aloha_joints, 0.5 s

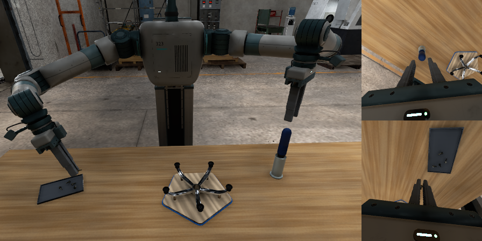R joints 57 58 -56 99 -92 83 109, 602 -339 106, 6 34 -94, -96 -24 -15, 8. L joints 85 65 -71 111 -87 105 -89, 533 405 264, 0 0 -100, 71 -71 0, 40. Torso joints 687. Camera 1173 22 586, -89 1 -46, 2 100 -1
[1.489, 1.136, -1.233, 1.937, -1.514, 1.829, -1.556, 0.32, 0.987, 1.016, -0.982, 1.723, -1.606, 1.441, 1.903, 0.07, 0.687]

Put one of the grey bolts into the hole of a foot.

[1.489, 1.135, -1.233, 1.936, -1.514, 1.829, -1.556, 0.32, 0.910, 0.951, -0.914, 1.711, -1.500, 1.287, 1.219, 0.00, 0.687]
